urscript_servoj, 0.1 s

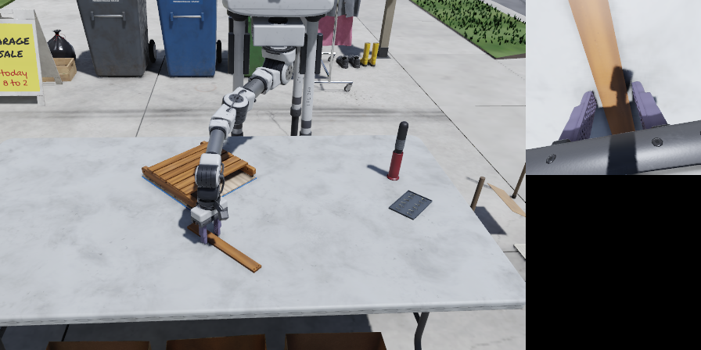R joints 35 87 -104 28 -79 81 -52, 902 -261 777, 0 0 -100, 70 -71 0, 46. Torso joints 596. Base. Camera 2020 -190 1727, -84 7 -54, 6 100 2
servoj([0.6158, 1.5213, -1.8114, 0.4944, -1.3838, 1.4129, -0.9086])
rq_move(148)
set_torso([0.596])
set_base([0.000, 0.000, 0.0000])

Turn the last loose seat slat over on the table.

servoj([0.6166, 1.5222, -1.8112, 0.4956, -1.3835, 1.4135, -0.9080])
rq_move(209)
set_base([0.000, 0.000, 0.0001])
